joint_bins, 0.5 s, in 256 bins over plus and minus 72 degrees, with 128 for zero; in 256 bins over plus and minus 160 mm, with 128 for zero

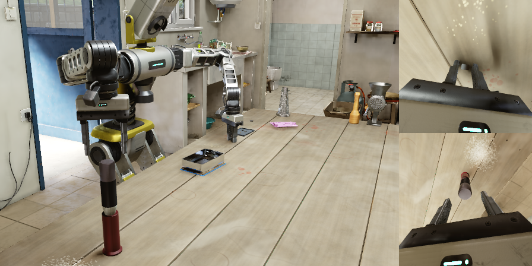R joints 111 70 -98 41 -94 103 21, 396 -653 264, 0 -1 -100, -78 -62 0, 70. L joints 89 69 -121 123 -110 64 -66, 321 286 17, 1 0 -100, -82 57 -1, 30. Torso joints 377. Base. Camera 967 -1302 553, -44 85 -29, 89 46 1

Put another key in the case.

128 128 128 128 128 128 128 161 128 128 128 128 128 129 128 16 128 128 128 128
